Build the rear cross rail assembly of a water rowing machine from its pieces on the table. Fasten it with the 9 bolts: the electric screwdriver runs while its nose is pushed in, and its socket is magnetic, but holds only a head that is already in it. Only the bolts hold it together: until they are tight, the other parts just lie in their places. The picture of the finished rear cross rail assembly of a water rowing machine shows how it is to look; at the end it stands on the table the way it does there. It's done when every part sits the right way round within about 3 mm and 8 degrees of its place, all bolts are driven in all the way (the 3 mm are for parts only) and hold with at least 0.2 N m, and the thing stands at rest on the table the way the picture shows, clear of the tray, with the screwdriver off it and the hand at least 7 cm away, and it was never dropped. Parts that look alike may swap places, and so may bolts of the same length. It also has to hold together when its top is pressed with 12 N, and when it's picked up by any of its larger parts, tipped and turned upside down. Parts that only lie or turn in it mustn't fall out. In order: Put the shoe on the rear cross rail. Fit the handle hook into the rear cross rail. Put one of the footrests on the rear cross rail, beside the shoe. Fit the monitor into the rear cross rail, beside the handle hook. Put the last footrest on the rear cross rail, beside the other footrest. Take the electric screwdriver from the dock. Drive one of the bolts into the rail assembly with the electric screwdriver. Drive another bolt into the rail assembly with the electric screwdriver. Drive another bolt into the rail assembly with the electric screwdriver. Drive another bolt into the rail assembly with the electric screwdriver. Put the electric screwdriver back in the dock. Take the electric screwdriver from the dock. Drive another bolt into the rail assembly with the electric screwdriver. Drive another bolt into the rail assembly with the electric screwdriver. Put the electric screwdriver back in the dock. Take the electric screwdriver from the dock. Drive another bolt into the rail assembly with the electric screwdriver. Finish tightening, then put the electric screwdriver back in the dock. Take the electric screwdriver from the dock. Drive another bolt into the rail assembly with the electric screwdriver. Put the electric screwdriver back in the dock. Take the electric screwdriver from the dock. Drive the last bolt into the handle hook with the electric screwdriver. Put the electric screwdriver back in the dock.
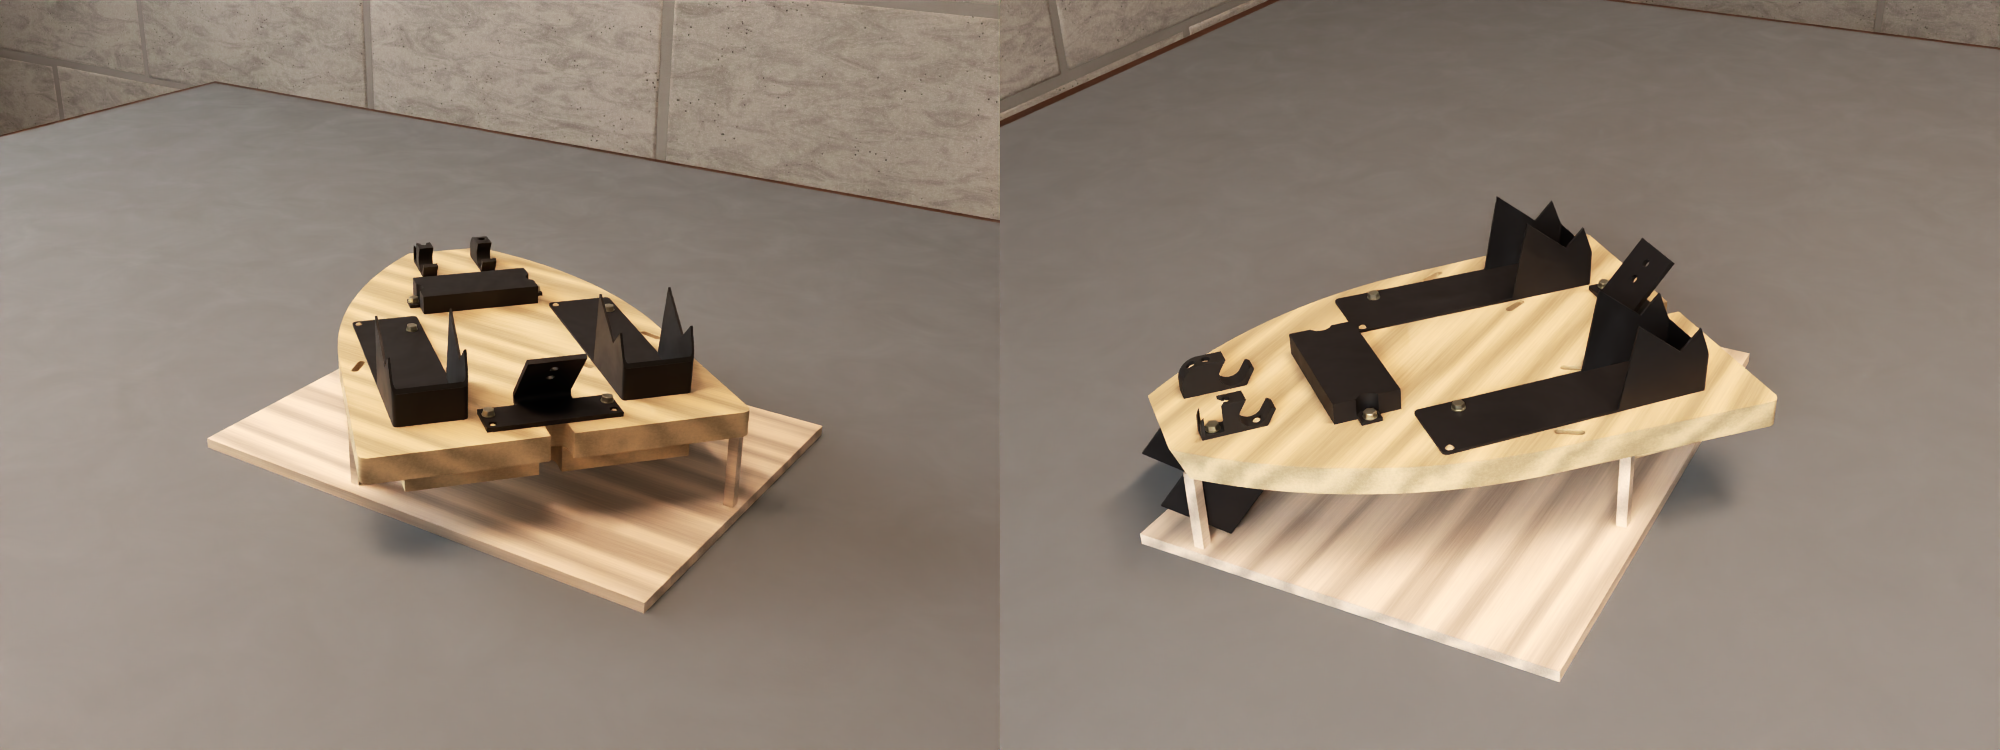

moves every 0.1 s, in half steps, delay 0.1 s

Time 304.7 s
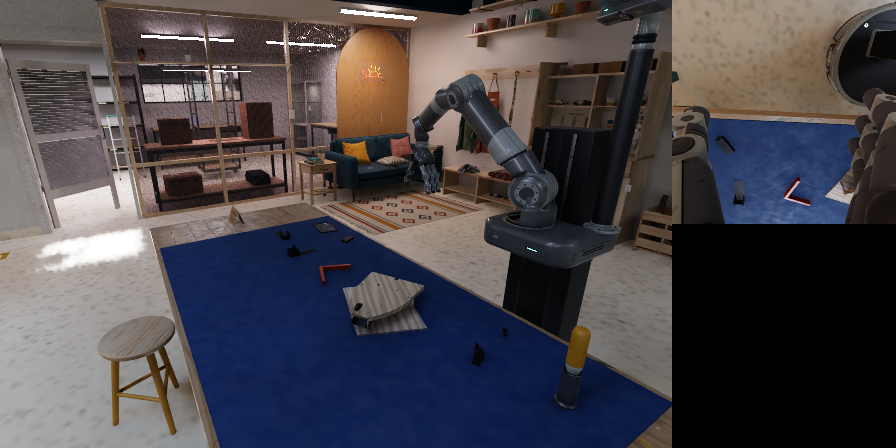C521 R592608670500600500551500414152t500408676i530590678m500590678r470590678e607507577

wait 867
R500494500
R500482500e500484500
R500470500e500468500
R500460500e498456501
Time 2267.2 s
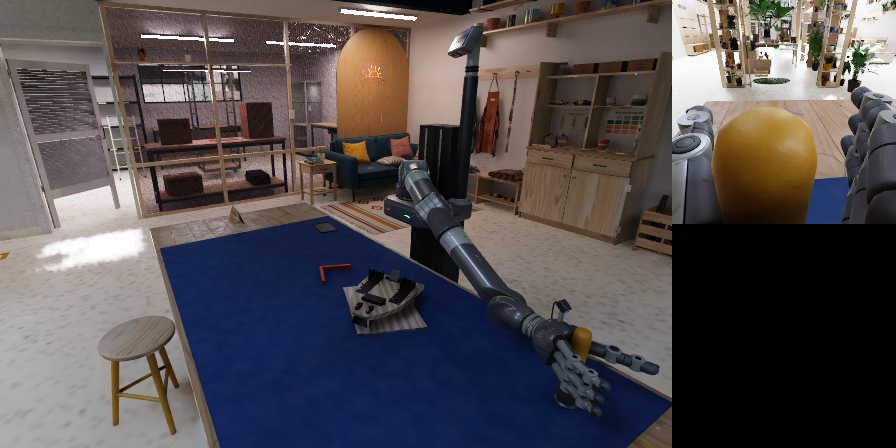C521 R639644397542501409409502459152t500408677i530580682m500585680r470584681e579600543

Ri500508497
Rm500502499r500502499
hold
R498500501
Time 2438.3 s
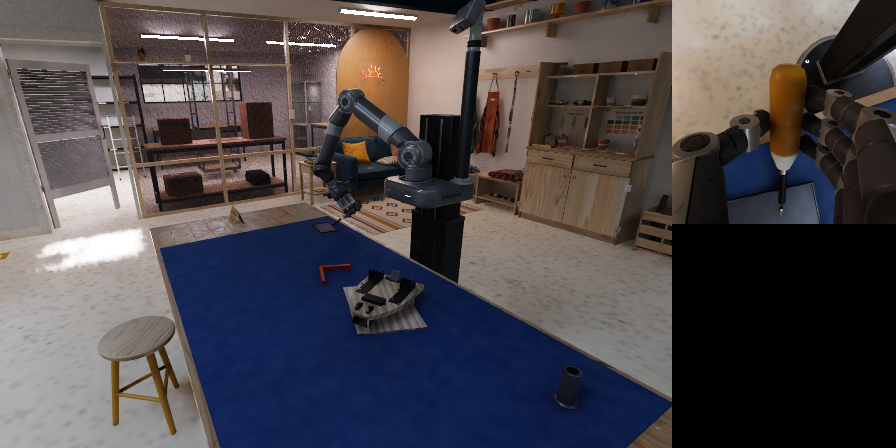C521 R514655728556583507517497401029t500475674i530527678m500527678r470527678e514513687

hold
hold
hold
hold
hold
hold
hold
hold
hold
hold
Rt500524490
hold
hold
hold
hold
hold
Ri500486496
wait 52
Rm500488497
hold
hold
hold
hold
hold
hold
hold
hold
hold
hold
hold
hold
hold
hold
hold
hold
hold
hold
hold
hold
hold
hold
hold
hold
Rr500486496
hold
hold
hold
hold
hold
hold
hold
hold
hold
hold
hold
hold
Ri500487496
hold
hold
hold
R496502498
R490508498501500502500
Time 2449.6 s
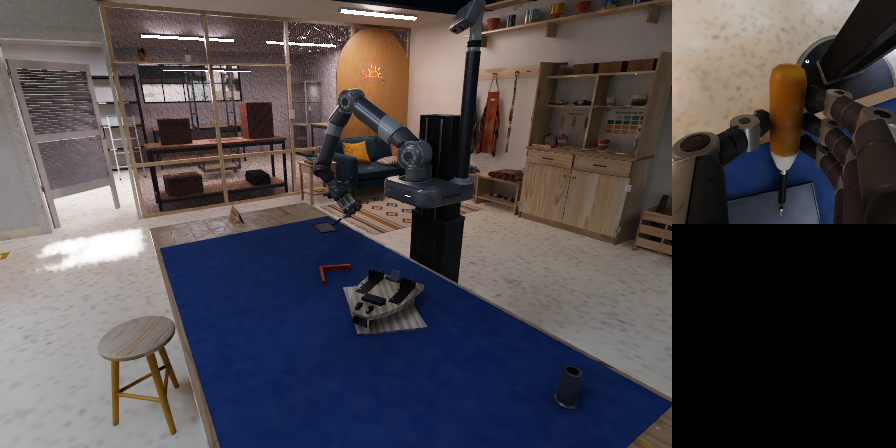C521 R514655728556583507517497401029t500475674i530527678m500527678r470527678e514513687

R489510496
R489510496
R492506496
R493502498
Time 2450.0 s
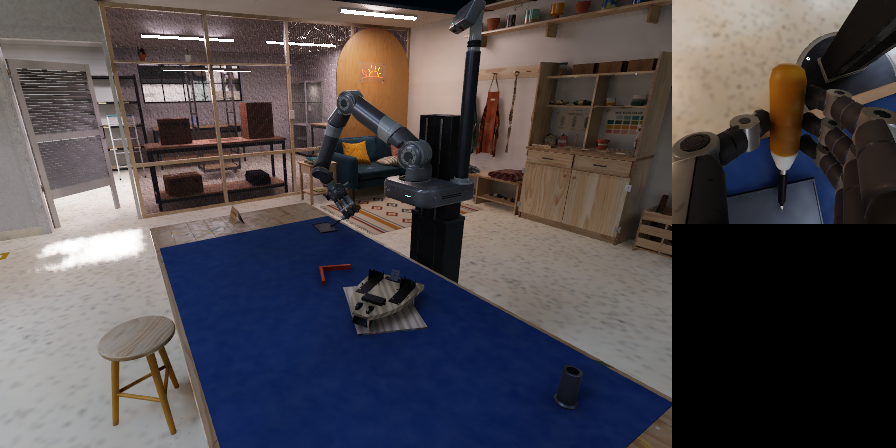C521 R511657728555583507517498401029t500475674i530527678m500527678r470527678e512515687

R492500499
R490500498m500487496
R490498498
R489496499
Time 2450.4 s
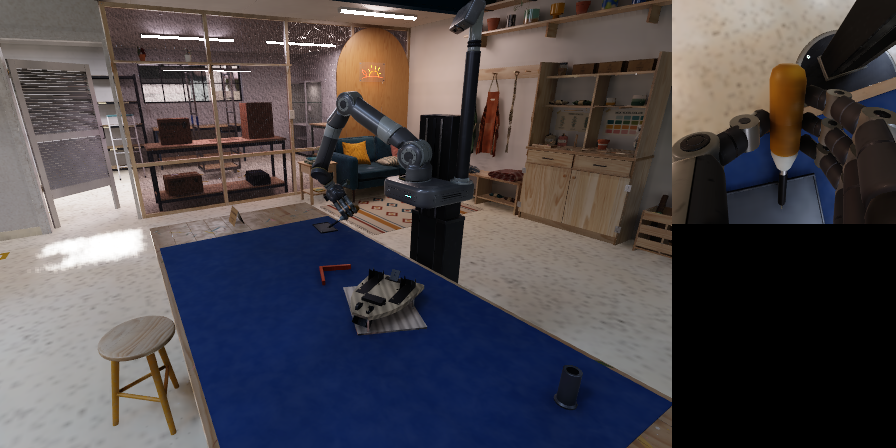C521 R510658727555583507517498401029t500475674i530527678m500527678r470527678e512516687

R485496497
R483498496t500524489
R481498495
R479498497
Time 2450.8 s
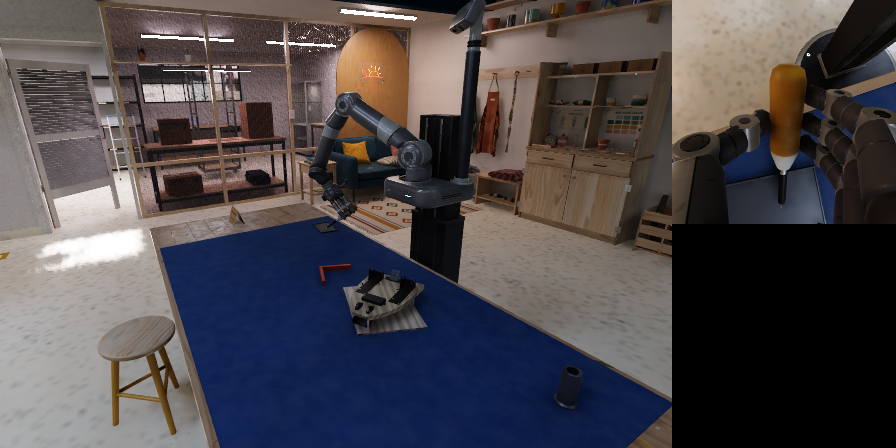C521 R506657727555583507517498401028t500476674i530527678m500527678r470527678e510517686

R479500497
R479500497t500524490i500486496
R479500497
R479500494
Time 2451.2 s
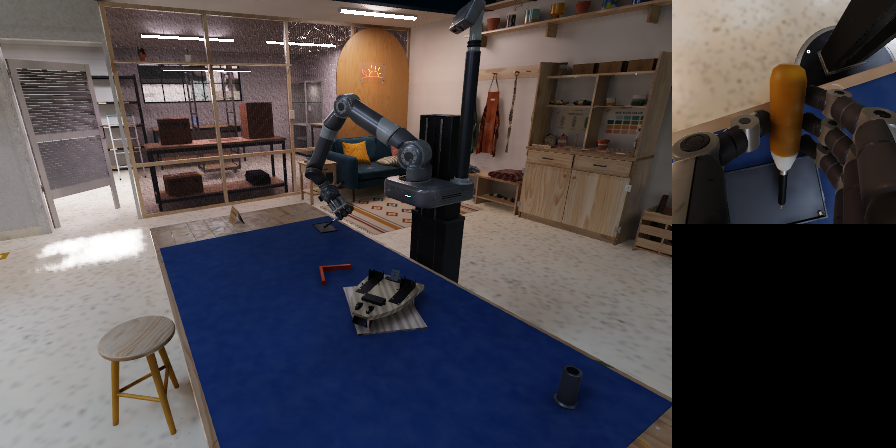C521 R502657726555583507517498401028t500476674i530527678m500527678r470528678e509518686

R482498494
R486498496
R490498498
R493498498
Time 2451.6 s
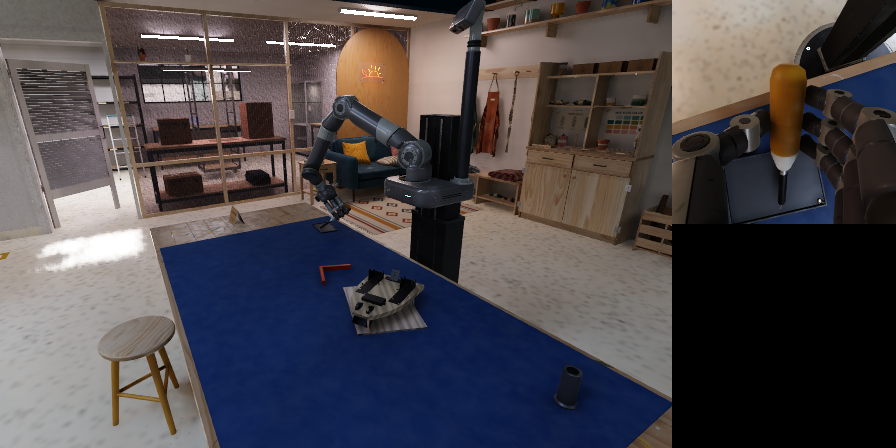C521 R498657725555583507517498401028t500476674i530527679m500527678r470528678e508520685

R494500492500506500500
R497500484500514500500
R502498475500522500500
R504498468500530500500
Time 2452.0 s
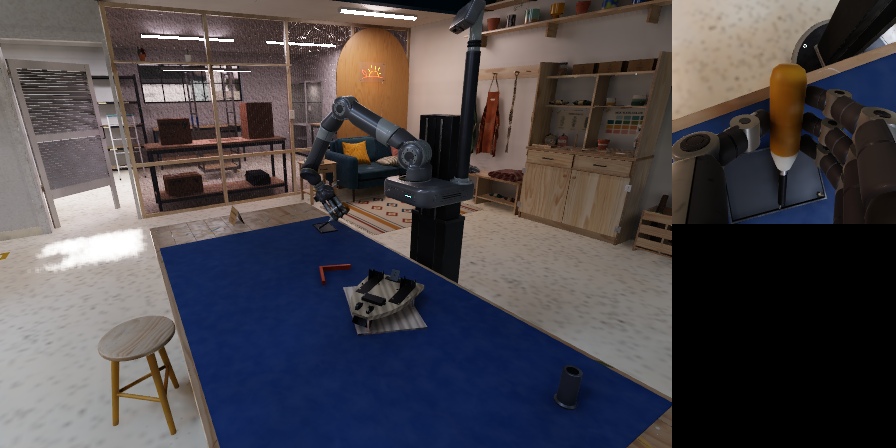C521 R497658723555583504511498401028t500476674i530527679m500527678r470528678e507520685

R503498466500536500500e510502515
R500498466500536500500
R496498467498534501500
R493498464497534500500
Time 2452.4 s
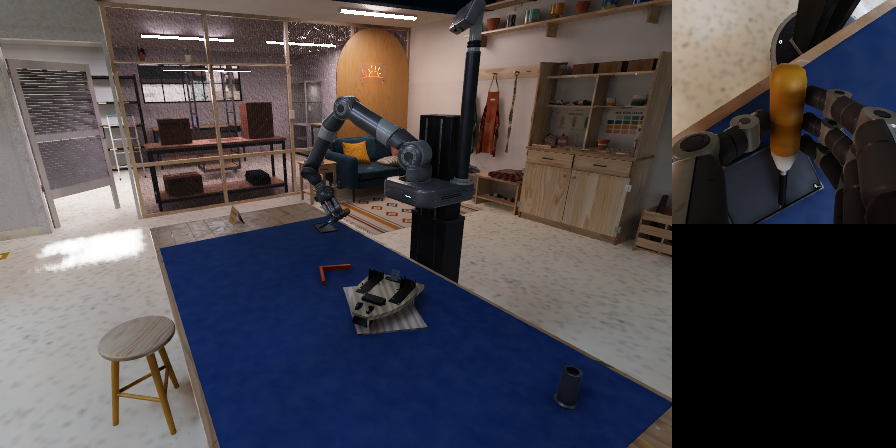C521 R497657716554584491486498401028t500476674i530527679m500527678r470528678e509520687

R492498468499536498500
R490498472500536500500
R487496475500534500500
R484496474500534500500
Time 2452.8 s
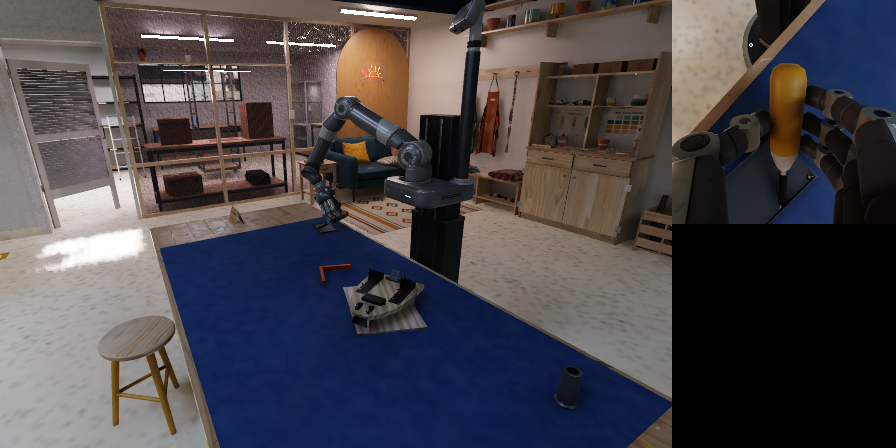C521 R495657708550583476460498408028t500476674i530527679m500527678r470528678e510521689

R481498474498536501500
R480498475498536501500
R479498478500534500500
R479498481500534500500
